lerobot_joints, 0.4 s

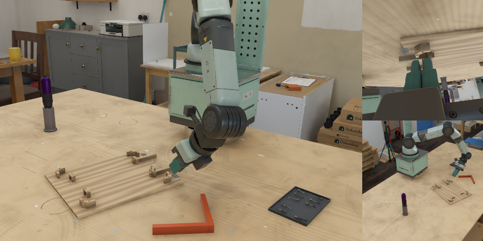R joints -30 65 8 87 -35 69 -16, 396 127 68, -17 -66 -73, 97 -24 -2, 6. Camera 1094 614 485, -78 -53 -33, -57 82 2
{"j1.pos": -29.8, "j2.pos": 65.2, "j3.pos": 7.6, "j4.pos": 87.4, "j5.pos": -35.4, "j6.pos": 68.6, "j7.pos": -15.8, "grip.pos": 7}

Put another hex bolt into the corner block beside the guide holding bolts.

{"j1.pos": -28.6, "j2.pos": 65.7, "j3.pos": 7.3, "j4.pos": 90.0, "j5.pos": -36.9, "j6.pos": 65.9, "j7.pos": -17.2, "grip.pos": 0}
